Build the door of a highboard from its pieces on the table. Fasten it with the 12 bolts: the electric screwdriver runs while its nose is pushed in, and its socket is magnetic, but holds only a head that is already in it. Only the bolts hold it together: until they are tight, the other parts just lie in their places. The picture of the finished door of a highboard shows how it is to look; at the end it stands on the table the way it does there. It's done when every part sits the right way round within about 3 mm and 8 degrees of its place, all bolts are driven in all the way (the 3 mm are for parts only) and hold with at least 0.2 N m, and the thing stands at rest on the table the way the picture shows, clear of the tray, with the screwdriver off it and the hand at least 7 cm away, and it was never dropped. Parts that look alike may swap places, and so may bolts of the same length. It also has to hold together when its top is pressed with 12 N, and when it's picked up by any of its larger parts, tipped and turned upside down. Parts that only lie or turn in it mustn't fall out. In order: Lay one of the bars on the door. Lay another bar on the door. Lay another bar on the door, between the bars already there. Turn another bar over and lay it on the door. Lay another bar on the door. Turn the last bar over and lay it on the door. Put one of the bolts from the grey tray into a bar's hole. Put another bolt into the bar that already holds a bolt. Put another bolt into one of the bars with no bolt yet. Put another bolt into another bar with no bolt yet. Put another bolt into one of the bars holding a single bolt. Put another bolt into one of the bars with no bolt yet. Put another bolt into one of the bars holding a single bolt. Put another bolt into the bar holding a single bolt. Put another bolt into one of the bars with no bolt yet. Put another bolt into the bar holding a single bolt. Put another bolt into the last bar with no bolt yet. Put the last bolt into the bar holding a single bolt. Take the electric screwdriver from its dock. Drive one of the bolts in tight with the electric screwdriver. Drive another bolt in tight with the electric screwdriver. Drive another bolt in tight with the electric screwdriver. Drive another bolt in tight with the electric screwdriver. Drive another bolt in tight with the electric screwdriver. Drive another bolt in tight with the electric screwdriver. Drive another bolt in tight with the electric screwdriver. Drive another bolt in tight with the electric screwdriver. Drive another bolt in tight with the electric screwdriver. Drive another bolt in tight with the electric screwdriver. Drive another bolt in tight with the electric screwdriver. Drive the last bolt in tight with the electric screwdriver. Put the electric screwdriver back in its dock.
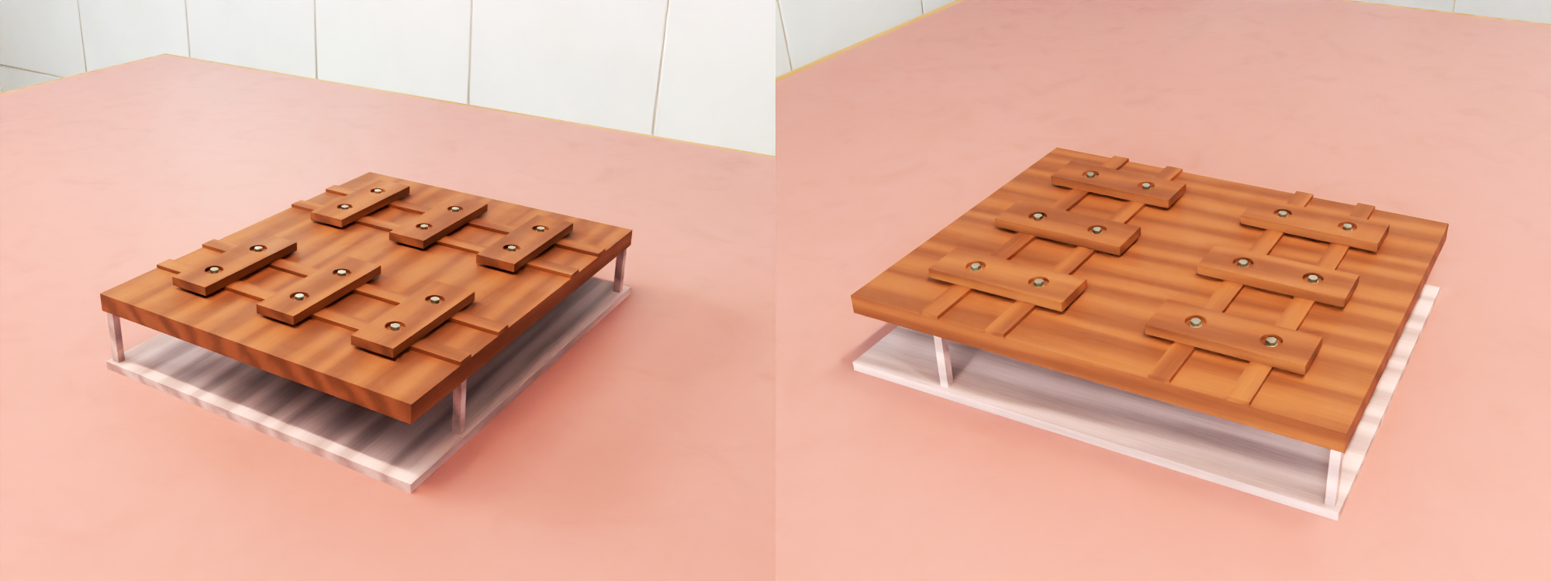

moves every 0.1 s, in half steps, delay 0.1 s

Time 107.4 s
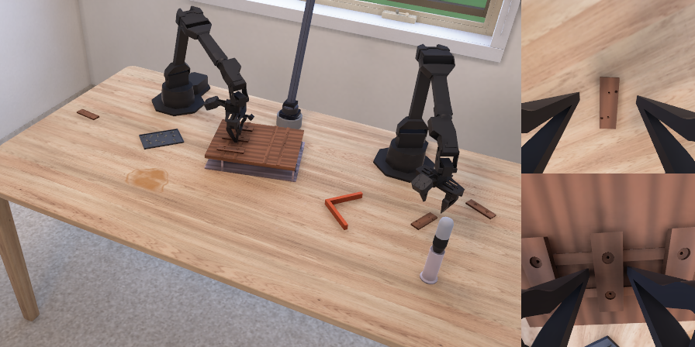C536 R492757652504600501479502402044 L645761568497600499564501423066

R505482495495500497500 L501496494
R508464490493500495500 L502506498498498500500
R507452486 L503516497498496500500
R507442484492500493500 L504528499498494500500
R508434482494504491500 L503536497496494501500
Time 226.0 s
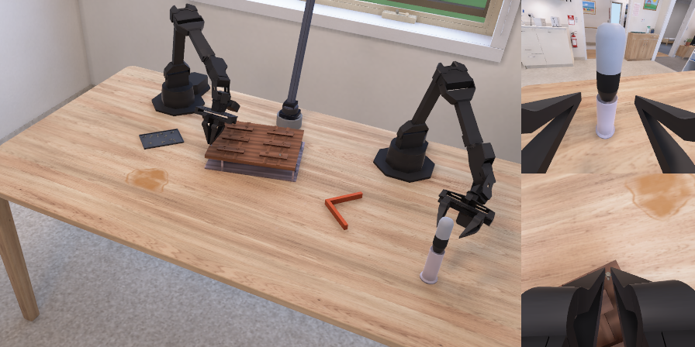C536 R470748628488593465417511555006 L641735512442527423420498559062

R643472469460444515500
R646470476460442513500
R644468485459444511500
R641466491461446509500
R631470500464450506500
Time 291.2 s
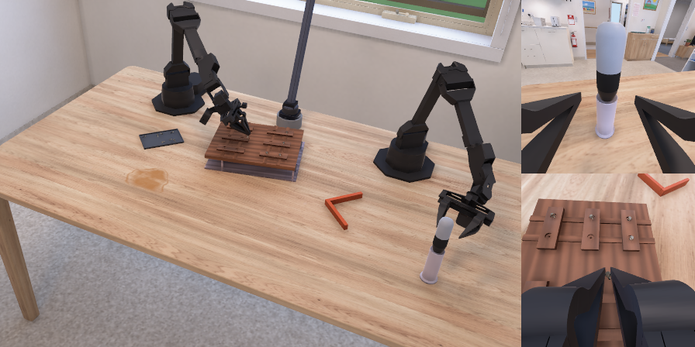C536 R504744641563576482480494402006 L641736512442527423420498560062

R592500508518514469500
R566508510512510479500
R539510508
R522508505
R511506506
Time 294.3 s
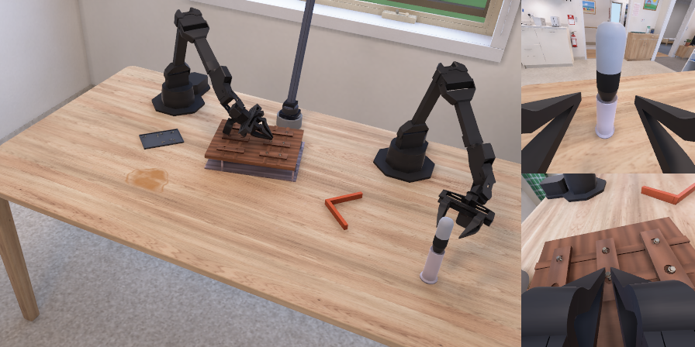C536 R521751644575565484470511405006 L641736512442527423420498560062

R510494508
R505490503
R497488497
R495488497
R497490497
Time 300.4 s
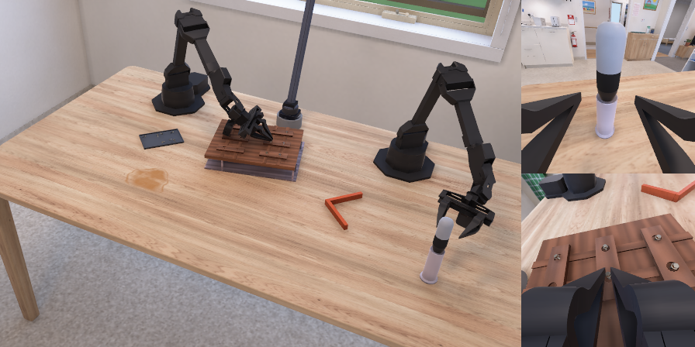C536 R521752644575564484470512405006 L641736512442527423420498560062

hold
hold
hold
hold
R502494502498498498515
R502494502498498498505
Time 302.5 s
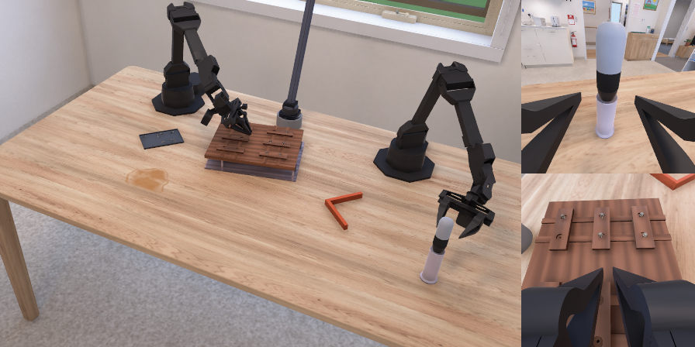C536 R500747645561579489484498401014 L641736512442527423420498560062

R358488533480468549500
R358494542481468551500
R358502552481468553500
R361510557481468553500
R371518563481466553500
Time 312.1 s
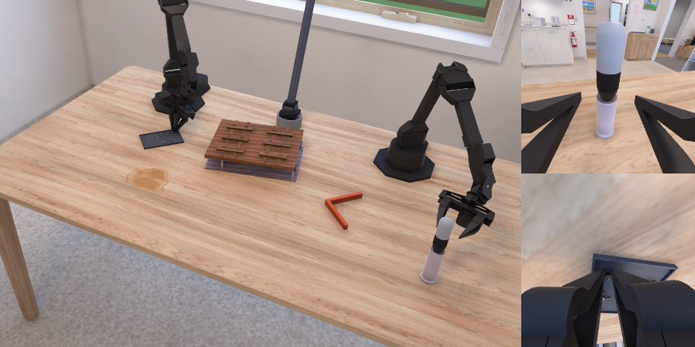C536 R431770681471593478555497417006 L641736512442527423420498560062

R516452460495508485500
R523446446496516474500
R534444431499526466500
R546446418499532457500
R559450407499536451500
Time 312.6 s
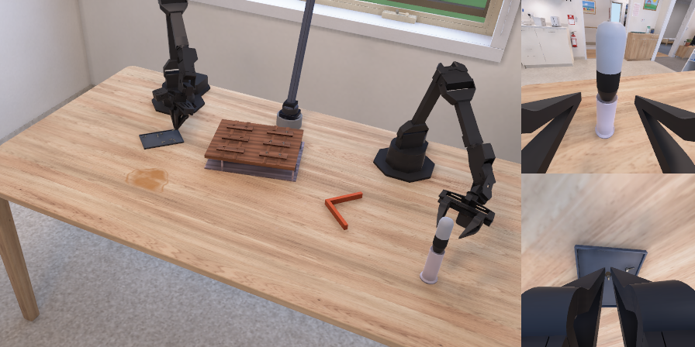C536 R435763674482596480548491413006 L641736512442527423420498560062

R568452401501538447500
R577448401500540443500
R583444402499542441500
R585442403497544441500
R592440404497544441500
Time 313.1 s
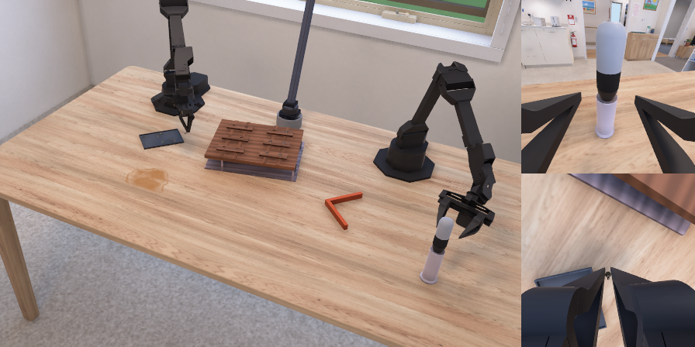C536 R449755658512598484518482403006 L641736512442527423420498560062

R598440407497542441500
R603440410497542441500
R606444415497542441500
R613450420497542441500
R621458424497542441500
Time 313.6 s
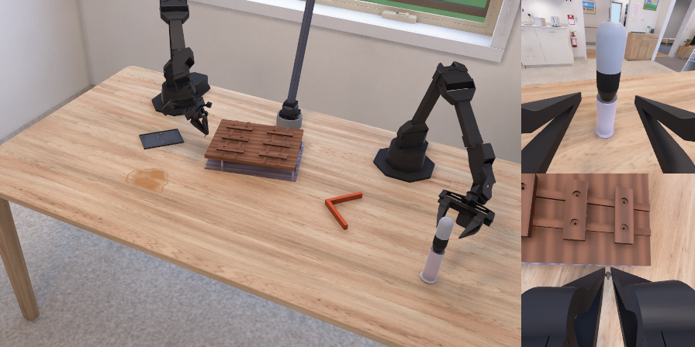C536 R467747642543587477482483403006 L641736512442527423420498560062

R622468430496540444500
R612476441497538449500
R594488453497532458500
R573500468499526467500
R549510481499520478500
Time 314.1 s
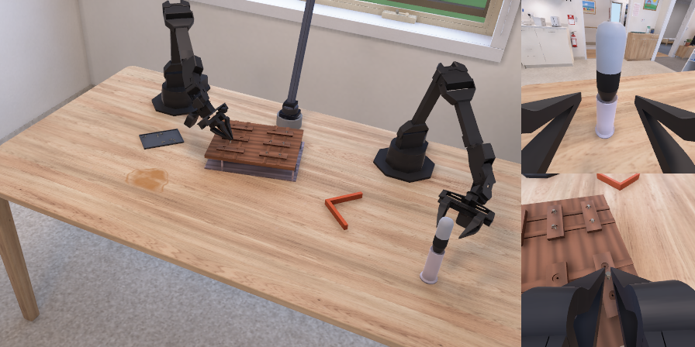C536 R487746632561570464454494411006 L641736512442527423420498560062

R525514491499514486500
R508516498
R500510500
R498504500
R500500498500502498500
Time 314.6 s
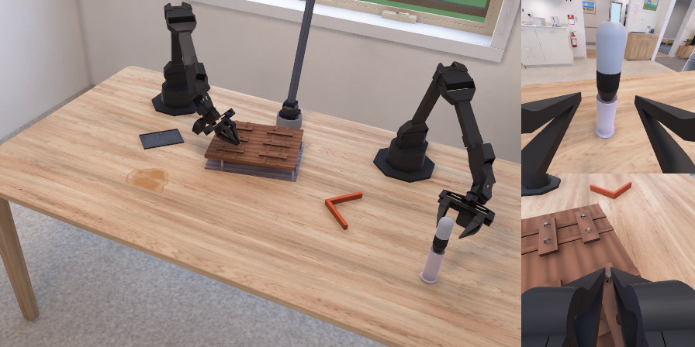C536 R491749630564566459448498415006 L641736512442527423420498560062

hold
R499494496
hold
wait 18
R502498498
R502504502
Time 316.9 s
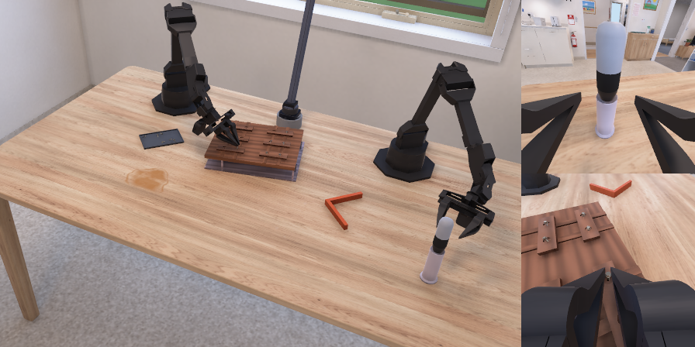C536 R491750631564566459447498415006 L641736512442527423420498560062

R507504505
R511500506
R506494501
R497494497
R490494494
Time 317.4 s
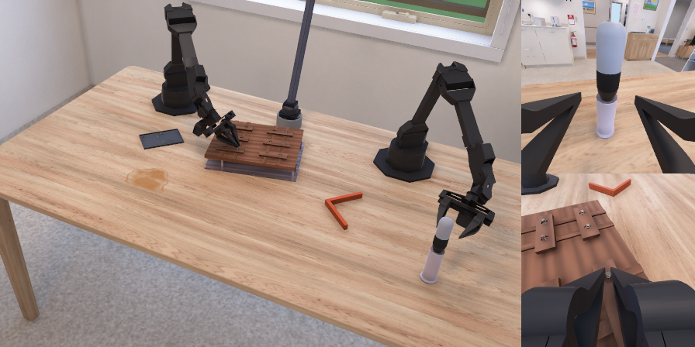C536 R491752631563566459446498416006 L641736512442527423420498560062

R492494493
R503494497
R513496501
R515496501
R513496501
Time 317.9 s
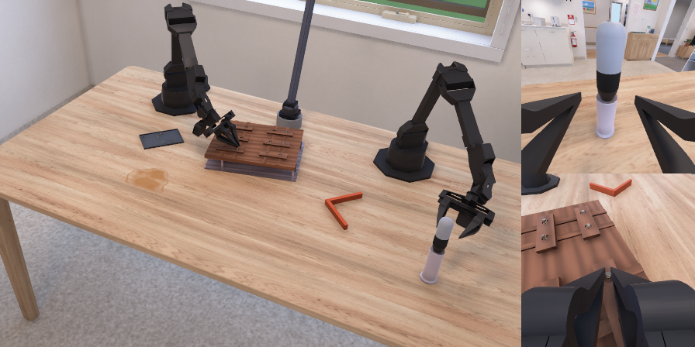C536 R491752631564565459447499415006 L641736512442527423420498560062

R504492499
R494492499
R491492498
hold
R502492500
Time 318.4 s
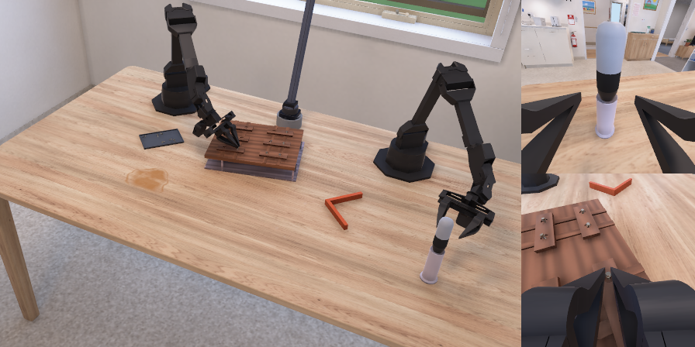C536 R491752631563566459447498415006 L641736512442527423420498560062

R511492502
R513494503
R513494503
R507496503
R502496502
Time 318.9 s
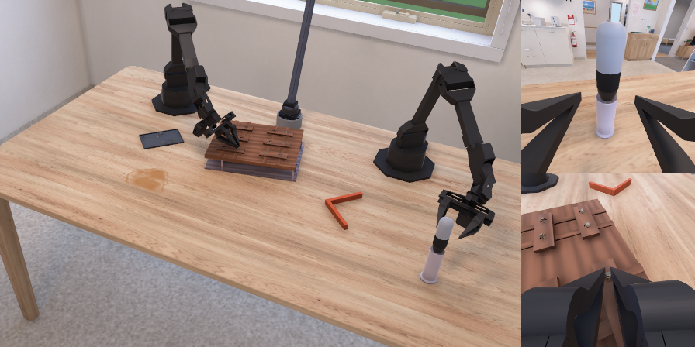C536 R491752631563566458447498415006 L641736512442527423420498560062

R502496500
hold
hold
hold
hold
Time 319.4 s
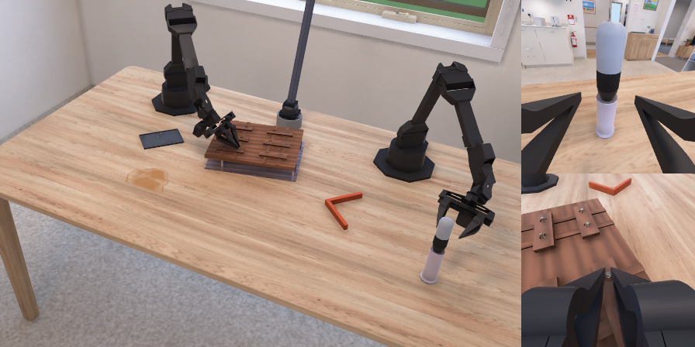C536 R491753631563566459447498415006 L641736512442527423420498560062

hold
hold
hold
hold
hold
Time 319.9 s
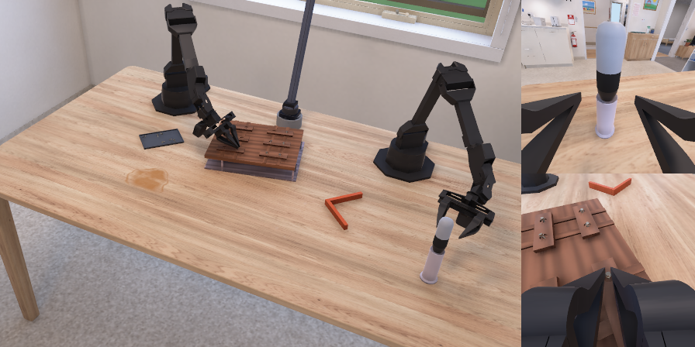C536 R491753631563566459447498416006 L641736512442527423420498560062

hold
hold
hold
hold
hold
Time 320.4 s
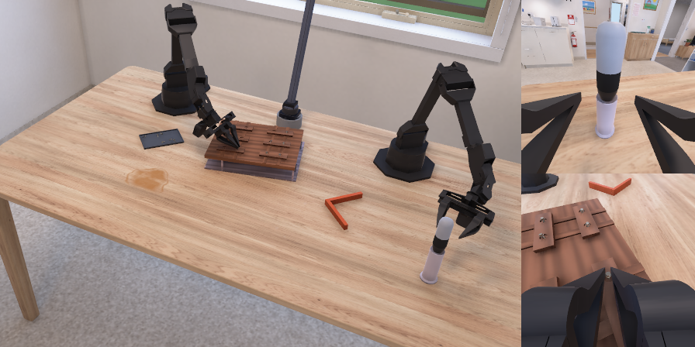C536 R491753631563566459447498416006 L641736512442527423420498560062

hold
hold
hold
hold
hold
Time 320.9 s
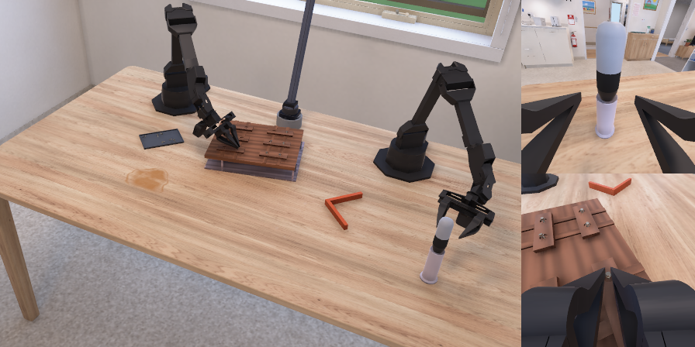C536 R491753631563565459446498416006 L641736512442527423420498560062

hold
R502494500498498498515
R502494500498498498505
R502494500
R503480495498500498500
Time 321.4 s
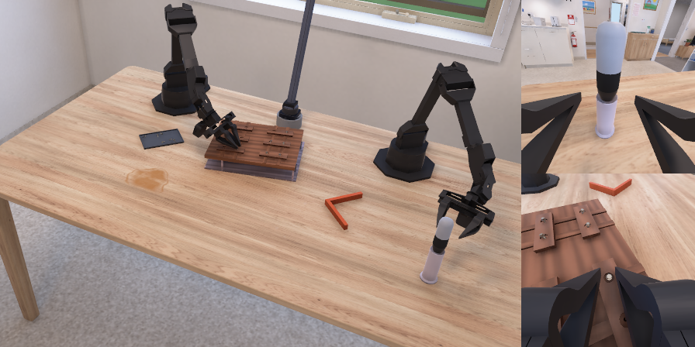C536 R491753631564565459447498415017 L641736512442527423420498560062

R504462491493502497500
R499448488
R493440487
R477432489496498499500
R454432494502498502500
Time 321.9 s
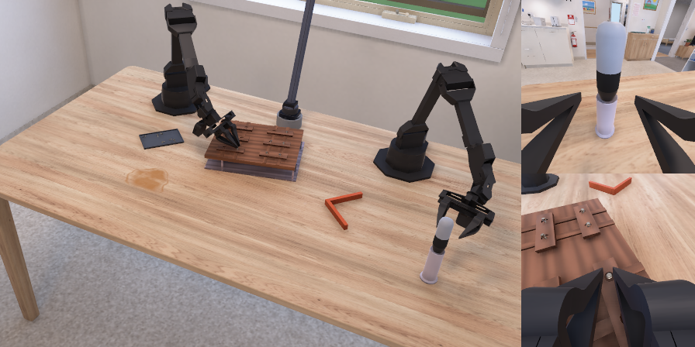C536 R491752631563566459446499416011 L641736512442527423420498560062

R420438501510496508500
R392448509518496515503
R374462522523494522500
R362474532531496528496
R358486543534498533500
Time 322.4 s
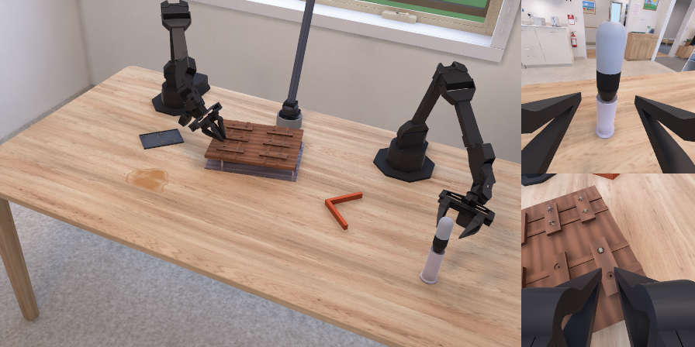C536 R479747634561573469449506414014 L641736512442527423420498560062

R359498556537502537500
R365508565538506541500
R373514573537510545500
R382520579535512550500
R390524586534516554500
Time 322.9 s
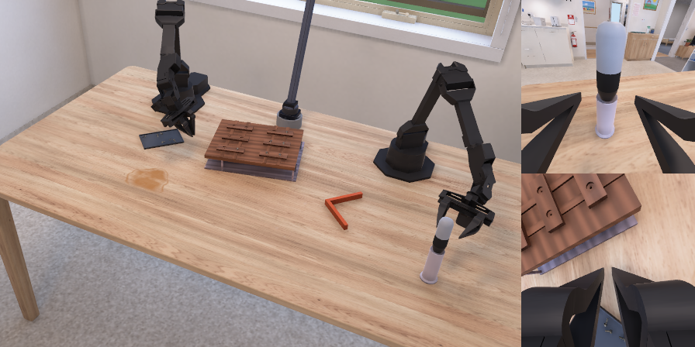C536 R450752647538592496444520420009 L641736512442527423420498560062

R398524588532518554500
R407520588529518557500
R417520588525518556500
R426520584520516555500
R443524574517514548500
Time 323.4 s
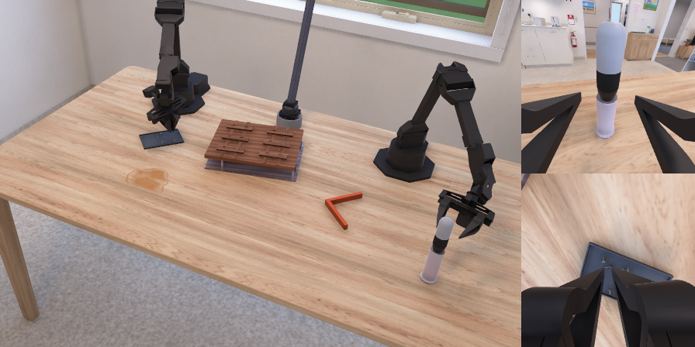C536 R430759664503598518427515433009 L641736512442527423420498560062

R456528559512510538500
R468528540508508527500
R480528523
R488524511502502508500
R495518505
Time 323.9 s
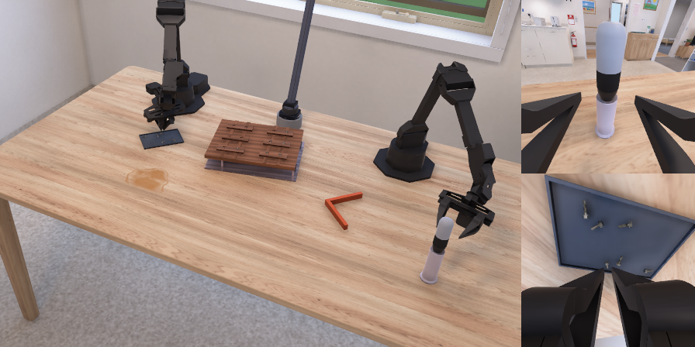C536 R421765676481594528420502441009 L641736512442527423420498560062

R497512503
R498506500
hold
hold
hold
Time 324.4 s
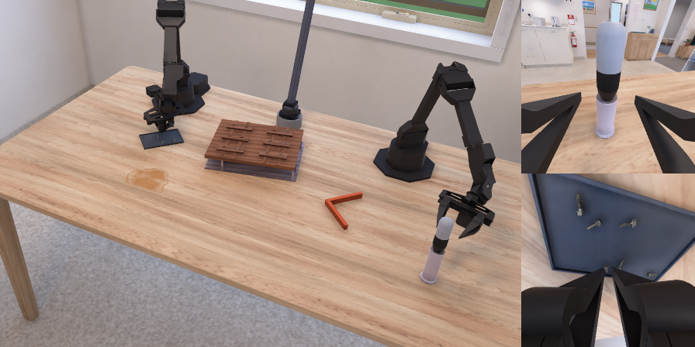C536 R421768676480594529420501441009 L641736512442527423420498560062

hold
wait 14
R502504500
R504510499
R506514499
R506514499
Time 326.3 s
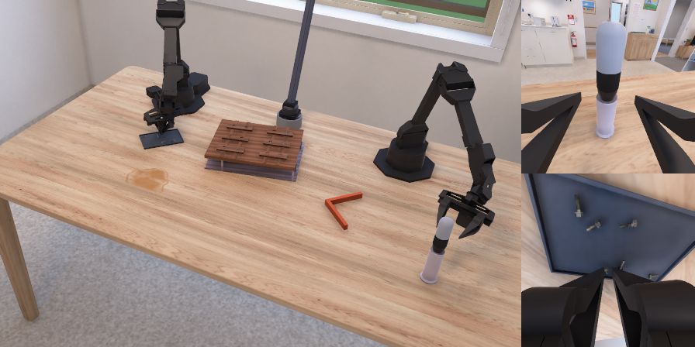C536 R421769676480594529419501441009 L641736512442527423420498560062

hold
R506504499
hold
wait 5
R504500499500500500500
hold
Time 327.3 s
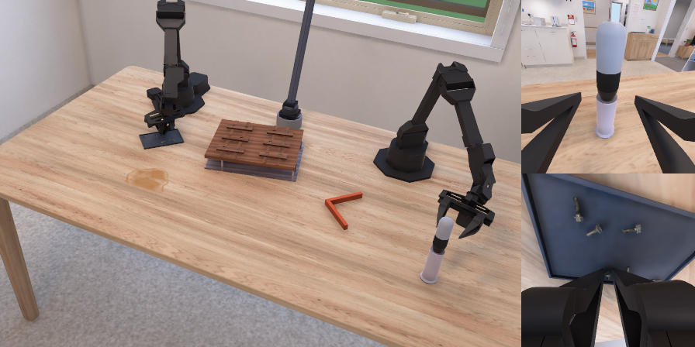C536 R421771676480594529419501441009 L641736512442527423420498560062

hold
hold
hold
hold
R504500499500500500491
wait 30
R503494495498500500500
R502486489496500499500
R503476487494498499500
R505468485493498497500
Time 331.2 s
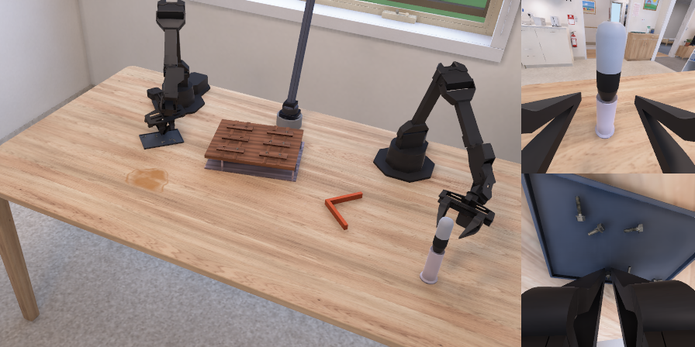C536 R421771677480593530419501441006 L641736512442527423420498560062

R514454472490494492500
R530442461486488483500
R551434444482480473500
R573428431477474462500
R595430418476470454500
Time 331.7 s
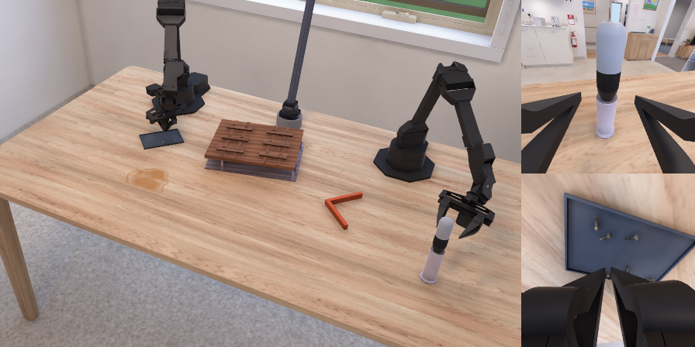C536 R426764673487596525424507436006 L641736512442527423420498560062

R610434412474468448500
R624436413472468447500
R635436423472468447500
R646438435470468447500
R652438444470470449500
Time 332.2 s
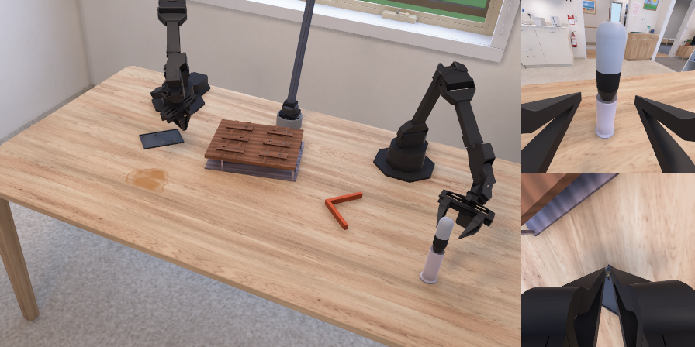C536 R447754659517598511445519419006 L641736512442527423420498560062

R655438452469474452500
R658440457469476453500
R659450469470478455500
R656464484472480457500
R657476498473482461500
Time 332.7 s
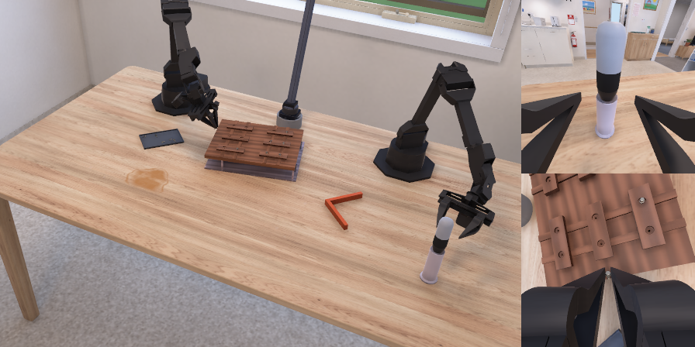C536 R476745652546589500466518408006 L641736512442527423420498560062

R659484508473486463500
R660492520476488464500
R656494529476490466500
R643496534479492470500
R629500537480494474500
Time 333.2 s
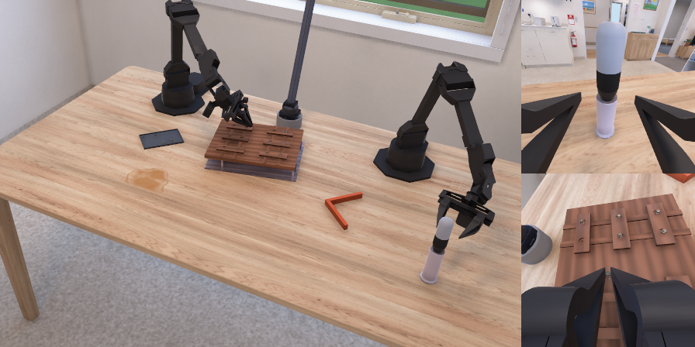C536 R506744654566575492479507403006 L641736512442527423420498560062

R606506536485496479500
R583512533488498484500
R555516525494500489500
R531516518496502493500
R513514513
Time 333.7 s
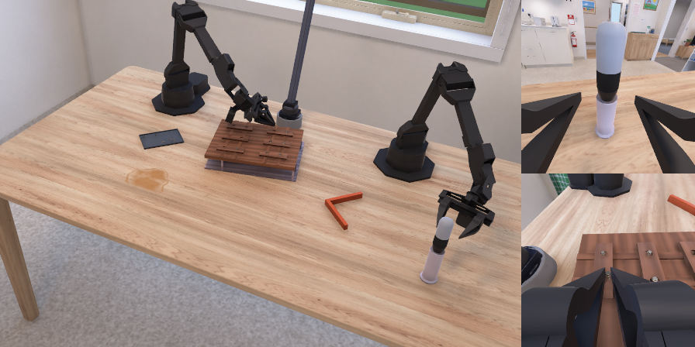C536 R524747661574566487483501402006 L641736512442527423420498560062

R506510509
hold
hold
hold
R505494505
hold
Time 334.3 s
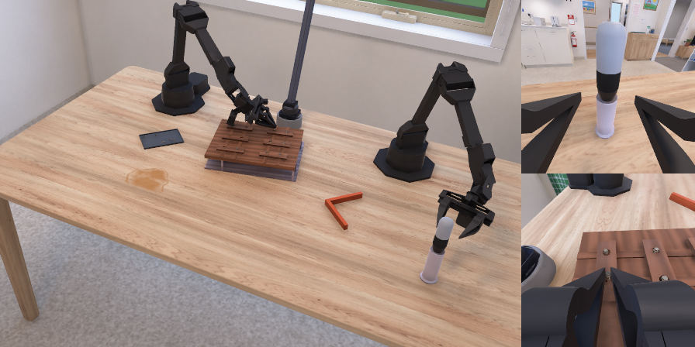C536 R525750661575565486481501402006 L641736512442527423420498560062

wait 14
R505494503
R502498502
R500504502
R499506504
R501506506
R506502507
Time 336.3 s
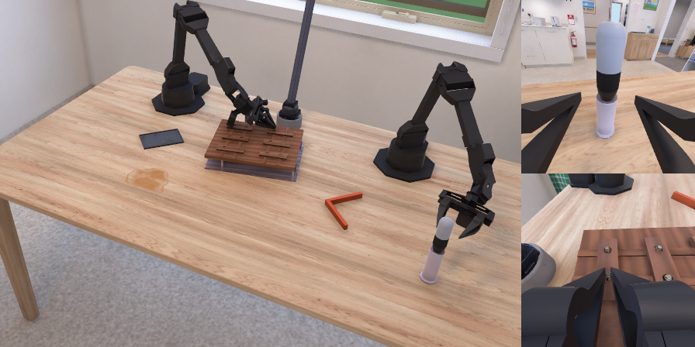C536 R524751662575565487482501402006 L641736512442527423420498560062

R508500508
R503498503
R494496499
R493496495
R495496495
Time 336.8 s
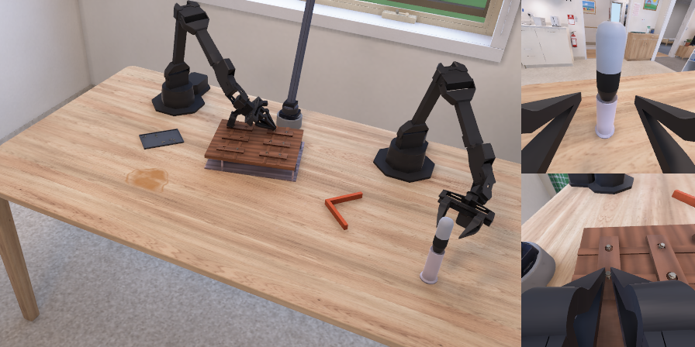C536 R524752663575565486481501402006 L641736512442527423420498560062

R502496502
R508496507
R510498508
R508498507
R500496500
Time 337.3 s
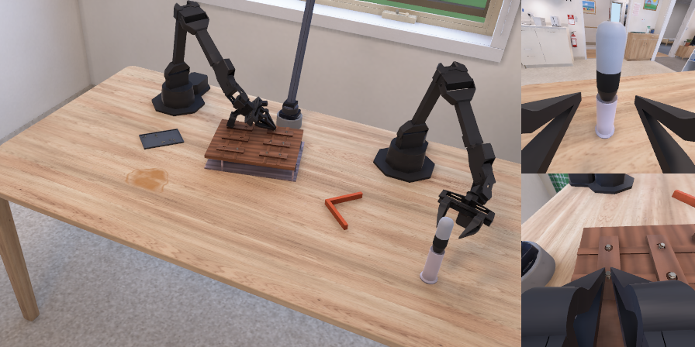C536 R524752663575565486481501402006 L641736512442527423420498560062

R493494495
R490494494
R495496495
R502496502
R510496506
